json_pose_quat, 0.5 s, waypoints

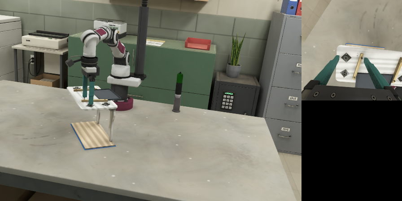R 541 11 219, -1 -1 -100, -80 -60 1, 80. Camera 1778 473 669, -94 -15 -32, -19 98 9
{"arm": {"position": [0.541, 0.011, 0.219], "rotation": [0.005, 0.895, -0.447, -0.001], "gripper": 0.080}}

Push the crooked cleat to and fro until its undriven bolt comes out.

{"arm": {"position": [0.541, 0.012, 0.205], "rotation": [0.005, 0.895, -0.447, -0.002]}}
